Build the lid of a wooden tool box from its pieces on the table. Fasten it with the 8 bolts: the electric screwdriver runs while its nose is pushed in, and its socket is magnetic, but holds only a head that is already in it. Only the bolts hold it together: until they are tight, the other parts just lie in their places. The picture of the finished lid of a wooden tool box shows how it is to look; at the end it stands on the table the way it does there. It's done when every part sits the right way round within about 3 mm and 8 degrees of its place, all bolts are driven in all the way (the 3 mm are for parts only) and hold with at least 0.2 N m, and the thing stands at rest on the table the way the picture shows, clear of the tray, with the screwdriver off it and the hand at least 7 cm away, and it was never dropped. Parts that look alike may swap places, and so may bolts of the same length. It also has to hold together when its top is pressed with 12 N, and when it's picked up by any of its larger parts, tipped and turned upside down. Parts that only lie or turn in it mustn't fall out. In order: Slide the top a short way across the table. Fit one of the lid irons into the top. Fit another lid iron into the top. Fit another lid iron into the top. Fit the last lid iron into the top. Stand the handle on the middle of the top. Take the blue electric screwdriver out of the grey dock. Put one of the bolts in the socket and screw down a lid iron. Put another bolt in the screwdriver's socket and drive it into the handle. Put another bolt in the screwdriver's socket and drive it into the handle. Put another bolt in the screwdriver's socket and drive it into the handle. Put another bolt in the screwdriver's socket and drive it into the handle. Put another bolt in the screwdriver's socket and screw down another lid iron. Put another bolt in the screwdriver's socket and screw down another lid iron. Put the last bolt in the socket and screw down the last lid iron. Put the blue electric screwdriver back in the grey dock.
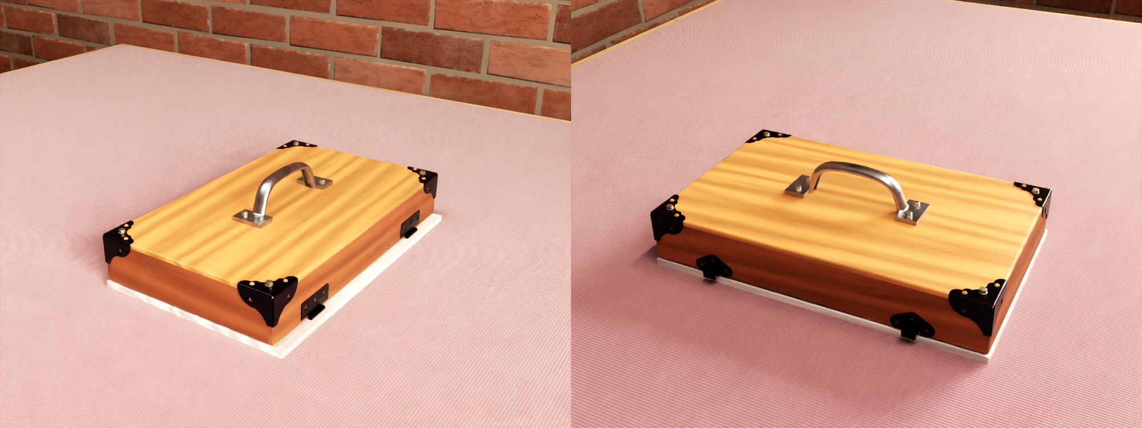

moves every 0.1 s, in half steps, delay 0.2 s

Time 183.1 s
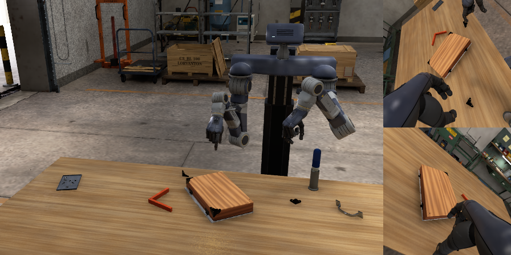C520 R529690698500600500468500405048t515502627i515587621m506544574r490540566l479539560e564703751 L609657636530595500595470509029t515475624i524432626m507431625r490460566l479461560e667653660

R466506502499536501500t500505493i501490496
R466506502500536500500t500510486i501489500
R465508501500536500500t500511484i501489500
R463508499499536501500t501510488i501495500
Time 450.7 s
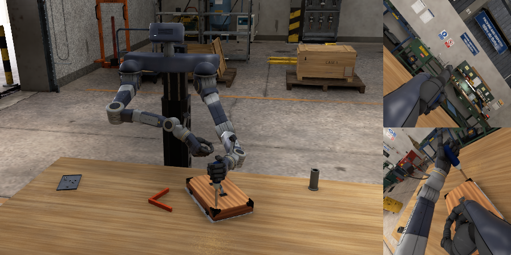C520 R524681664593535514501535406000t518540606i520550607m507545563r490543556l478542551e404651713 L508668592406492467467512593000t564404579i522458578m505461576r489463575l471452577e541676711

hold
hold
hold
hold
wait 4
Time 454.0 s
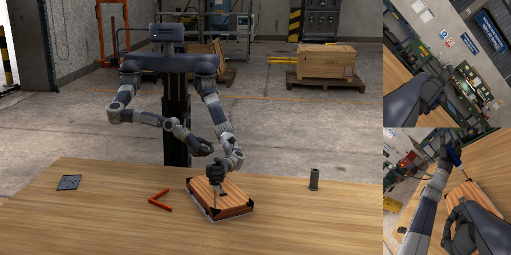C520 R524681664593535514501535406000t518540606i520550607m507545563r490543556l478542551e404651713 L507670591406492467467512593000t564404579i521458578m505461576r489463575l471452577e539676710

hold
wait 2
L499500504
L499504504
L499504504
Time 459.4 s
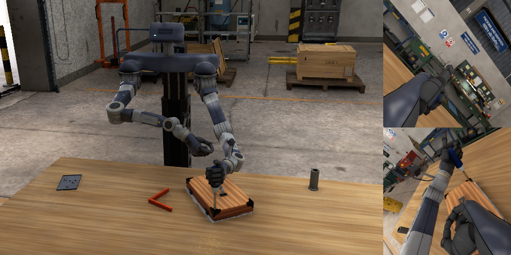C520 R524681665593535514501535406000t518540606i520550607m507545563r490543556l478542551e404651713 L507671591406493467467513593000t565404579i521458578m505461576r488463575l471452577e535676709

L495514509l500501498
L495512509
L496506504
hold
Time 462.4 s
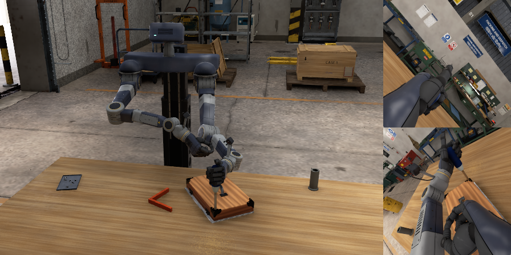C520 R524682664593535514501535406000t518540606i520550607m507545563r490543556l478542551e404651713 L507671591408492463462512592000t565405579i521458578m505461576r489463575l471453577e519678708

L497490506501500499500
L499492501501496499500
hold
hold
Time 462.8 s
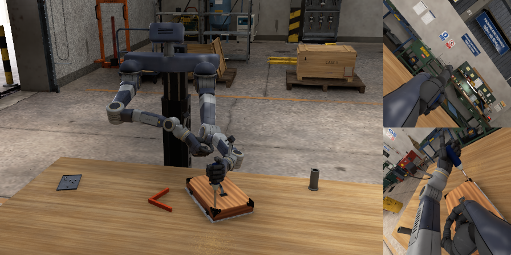C520 R524681665593535514501535406000t518540606i520550607m507545563r490543556l478542551e404651713 L507669591407492465464512593000t565405579i521459577m505461576r489463575l471453576e520678707

hold
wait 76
R488500505500502503500t501509495i501492495m500500501r500499501l500500501 L497486503
R469502505499506507500t502516490i502486490m500500502r500499502l500499501e479498503 L497470503
R449506506498508509500t502515491i502488491 L495458506
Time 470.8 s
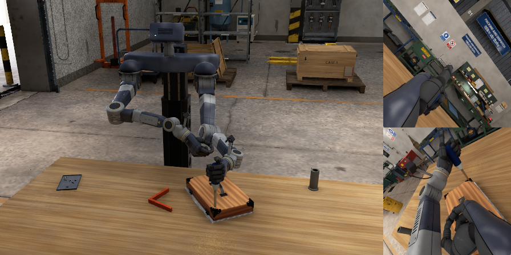C520 R524682665593535514501535406000t518540606i520550607m507545563r490543556l478542551e403651713 L507668591407492464464511592000t565405579i521459577m505461576r489463575l471453576e520678707

R435510507498510511500t501508495i501496496m500499505r500498503l501499504e452502511 L488454511501500499500
R421512507498512514500t500497499i499506500m500500506r500498506l500499503 L477456520504502496500
R410516508497514519500t500494501i498510501m500500506r500499504l500498506e439500518 L465460530507506493500
R404518508498514520500t500493502i499509502m500500506r500500503 L453466541509508490500
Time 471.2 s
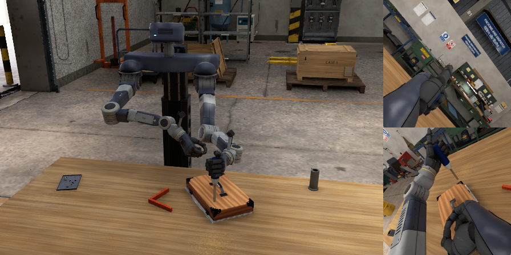C520 R512684665590542507492533406000t518541606i520550607m507544567r490541559l479540554e393652715 L506660592407493465464511593000t565405579i521459577m505461576r489463575l471453576e519679708

R403518510498514520500t500494501i499507501r500500502l501499504e439494523 L443470549511508488500
R401518508498516520500t500497500i499503500 L438472552511508488500
R401518508500516521500r500500502e445488526 L435474555511508488500
R403518507500516521500r500500502 L435474555509508490500
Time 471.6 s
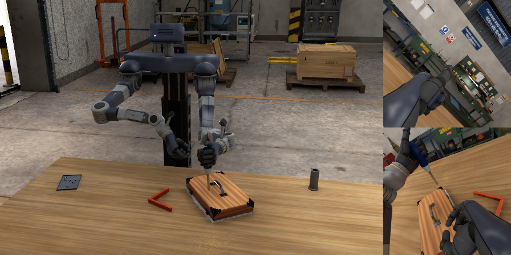C520 R488689665583556495474529408003t518534606i519560608m507544574r490540564l479539559e379652721 L493654602405503470470506595000t565405579i521459577m505461576r489463575l471453576e517685713

R402518504500516521500e451482528 L435474555509508490500
R402520504501514520500 L436476553508506488500
R404520505503514521500e456480528 L436476553506504490500
R404520505504516520500 L435476555505504491500
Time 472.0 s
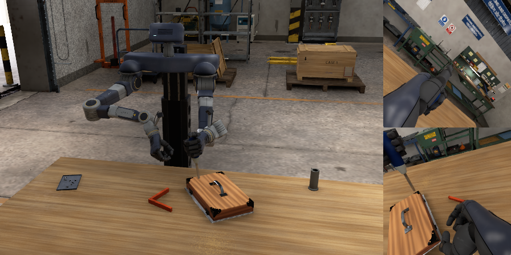C520 R469693666573567486461525411004t518533606i518561608m507544574r490540566l479539560e368649727 L481650612404511475475501597000t565405579i521459577m505461576r489463575l471453576e515687718

R404516505504516520500e462478528 L435476555504504493500
R404516505504516520500 L435476555504504493500
R404518505504516520500e469478526 L435478555
R405520507505516521500 L435478555503504497500
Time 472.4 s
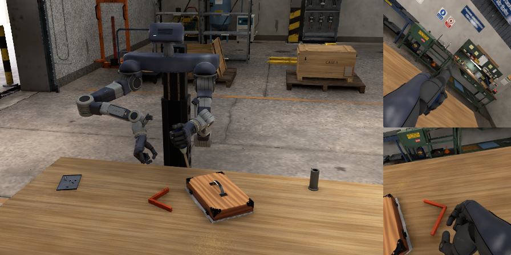C520 R447698666561577480448520417004t518533606i518561608m507544574r490540566l479539560e359645734 L467645624404517477477499597000t565405579i521459577m505461576r489463575l471453576e511690720

R407518505505516521500e477480525 L436478553
R407518502507516519500 L438474552
R405518504507516519500e480480522 L438478555499504499500
R405520507507516519500 L438482555497504500500
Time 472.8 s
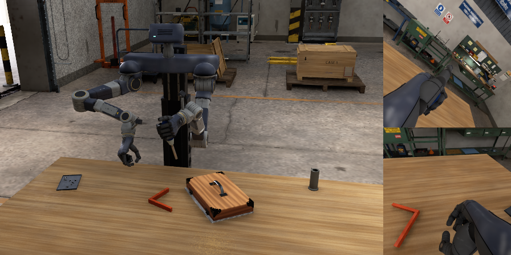C520 R425702667546586477435514425004t518533606i518561608m507544574r490540566l479539560e353641740 L453641635404519479478498598000t565405579i521459577m505461576r489463575l471453576e506691723

R405518504507516519500e486482519 L436478553497504503500
R407518502508516518500 L437478556497506506500
R404518503510516519500e491484513 L437478556497506506500
R404520503510516519500 L438482555496506507500
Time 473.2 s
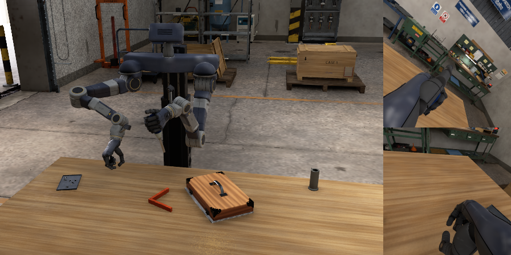C520 R404707667530593477425508434004t518533606i518561608m507544574r490540566l479539560e349637745 L438637646403516482481499598000t565405579i521459577m505461576r489463575l471453576e501692727

R406518500511516518500e495490506 L439480553496508510500
R408520501511516518500 L442482553498510511500
R408518501511516518500e499492501 L443480551498510511500r500499494
R409518502509516516500 L447482547498510511500
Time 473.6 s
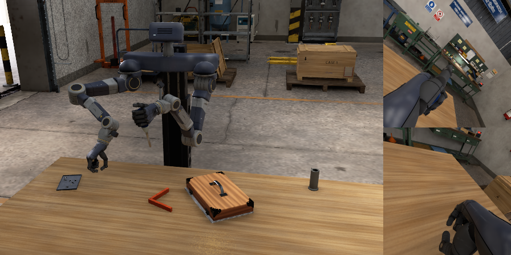C520 R379712667513598483416502445004t518533606i518561608m507544574r490540566l479539560e348635748 L422632660401507487487500599000t565405579i521459577m505461576r489463575l471453576e497693730

R414518503511516515500e503496494 L453486544499510513500
R422516503511514515500 L457488539501510511500
R431512500509512514500 L462486533499508510500
R441512501508510509500 L468486530500506508500
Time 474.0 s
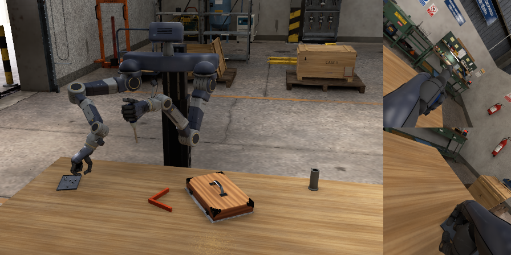C520 R361716668502599489411497454004t518533606i518561608m507544574r490540566l479539560e348634748 L412629668400499494494500600000t565405579i521459577m505461576r489463575l471453576e494694733

R451510504506508508500e505502491 L472490529499506507500
R460506502506506508500 L479490524499506507500
R470504500505506507500 L484494518500506506500
R483502501 L491496513
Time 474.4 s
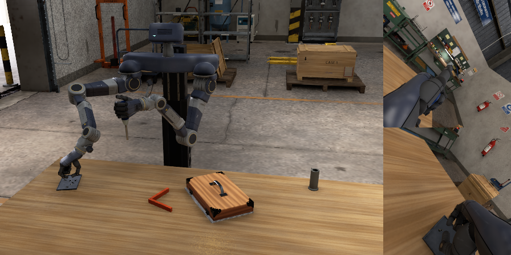C520 R348719668494600495409493460004t518533606i518561608m507544574r490540566l479539560e349635746 L405627674400492499499501600000t565405579i521459577m505462576r489463575l471453576e492693735

R493500502
L502496504
hold
hold
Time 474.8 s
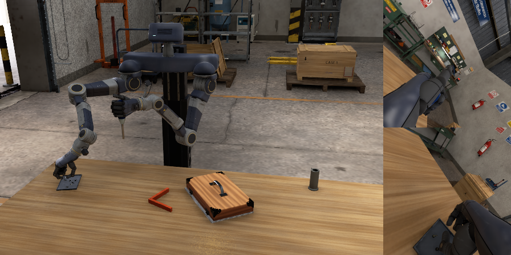C520 R344720668492600497408492462004t518533606i518561608m507544574r490540566l479539560e349635746 L402626676401490501501500600000t565405579i521459577m505462576r489463575l471453576e491693735

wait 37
R503500503
R504512501499502501500
R504526501
R504534504500504500500
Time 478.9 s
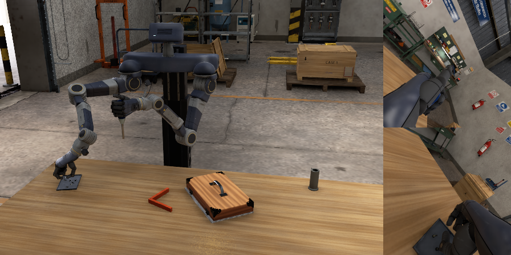C520 R344721668492600497408491462004t518533606i518561608m507544574r490540566l479539560e349636746 L402626676401490501501500600000t565405579i521459577m505462576r489463575l471453576e491693735

R503534505e512520487
R503532503
R501526501499502501500
R503520503
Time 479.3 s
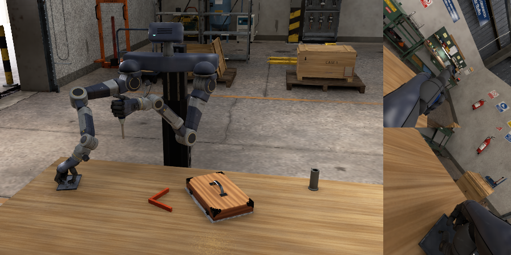C520 R345729668492600497407491464004t518533606i518561608m507544574r490540566l479539560e351641744 L402626676401490501501500600000t565405579i521459577m505462576r489463575l471453576e491693736

R501510501
R501504501
hold
hold
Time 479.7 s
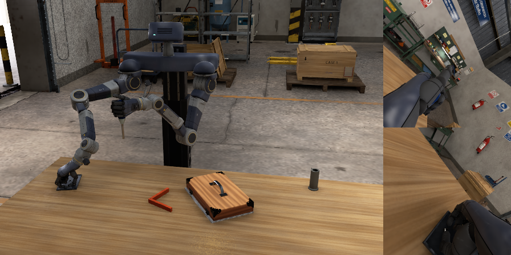C520 R345732668491600497407491465004t517534606i518561608m507544574r490540566l479539560e352643744 L402626676401490501501500600000t565405579i521459577m505462576r489463575l471453576e491693736

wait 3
Rt500499501
R501502501
Rt500499502
Rt500504501i500495500
R500504503
R500504503i501495500
R500502503i501495500
Ri500495500
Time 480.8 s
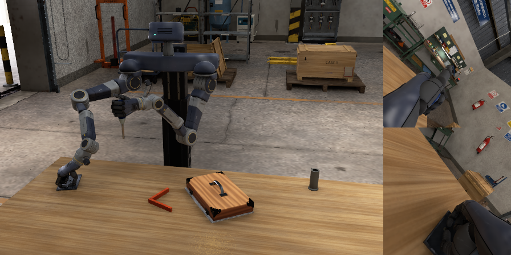C520 R345732668491600496407491465000t517537606i518557608m507544574r490540566l479539560e352643743 L403626676401490501501500600000t565405579i521459577m505462576r489463575l471453576e491693736

Rt500501501i500496500
Rt500502501
Rt500499500i500499500
R500504503t501501499i501498499m499500499r500500499l500501499
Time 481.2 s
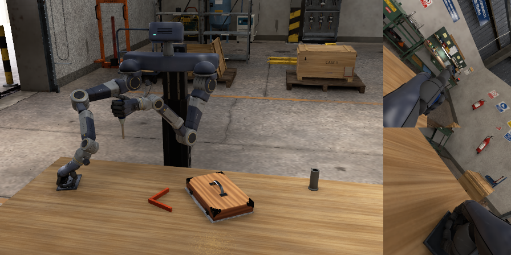C520 R345732668491600496407491465000t517538606i519552608m507544574r490540566l479539560e352643744 L402626676401490501501500600000t565405579i521459577m505462576r489463575l471453576e491693736

Rt501503498i501495497m500500497r500500497l500500497
Ri501496498l501500497
Rm500500497r500500497l501500497e504608552
R503500503m500500497r500500497l501501497
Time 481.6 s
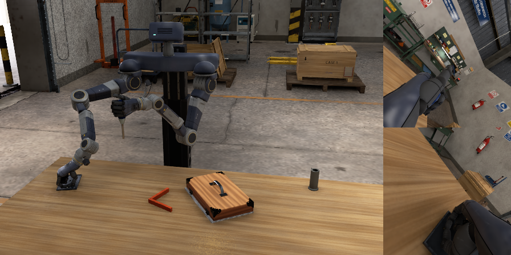C520 R345732668491600496407491465000t518538605i519551607m506544572r490540564l479539558e352643744 L402626676401490501501500600000t565405579i521459577m505462576r489463575l471453576e491693736

R498494509m500500497
R500488503m500500497r500500497l500500498
R503482500m500500497r500500497l500500498
R501474501t500504499i500496498m500500497l500500498
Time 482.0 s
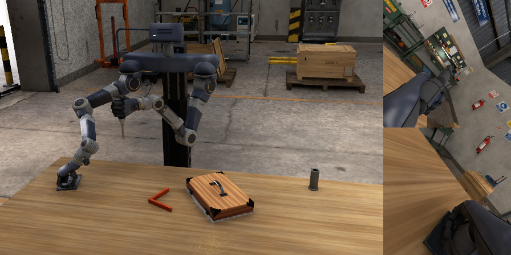C520 R345732668492600497407491465000t518538605i520551607m507544569r491540560l480540555e352656751 L402626676401490501501500600000t565405579i521459577m505462576r489463575l471453576e491693735

R503468503m500500497r499501498
R503470503m500500497l500501499
Rt501504498m500501498
Rm500501498r500501499l500501499
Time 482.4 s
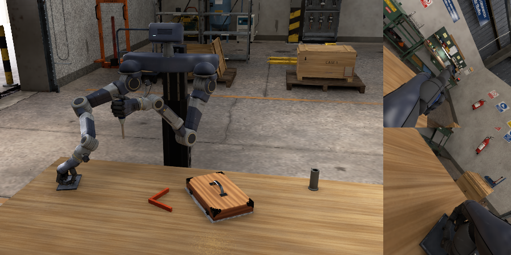C520 R345727668491600496407491465000t517539606i519551608m507544565r490541558l479540552e351654751 L402626676401490501501500600000t565405579i521459577m505462576r489463575l471453576e491693735

R501498501l500501499
Rr500501499
Rr500501499
hold
Rr500501499
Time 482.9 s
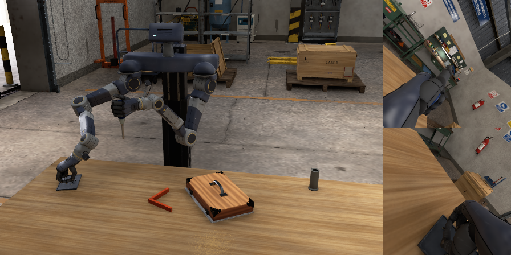C520 R345726668491600497407491465000t518539606i519551608m507545562r490543556l478542551e350654751 L402626676401490501501500600000t565405579i521459577m505462576r489463575l471453576e491693735

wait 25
Rt500504498
hold
hold
hold
hold
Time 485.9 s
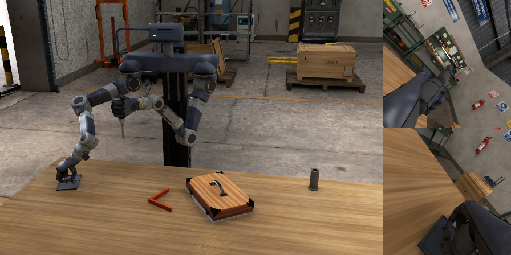C520 R345726668491600497407491465000t517539606i519551608m507545562r490543556l478542551e350654751 L402626676401490501501500600000t565405579i521459577m505462576r489463575l471453576e491693735

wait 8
R501494501
R503480503499498499500
R504466504497496497500 L504496501
R513466506490490494500e483486525
R520472507482484490500
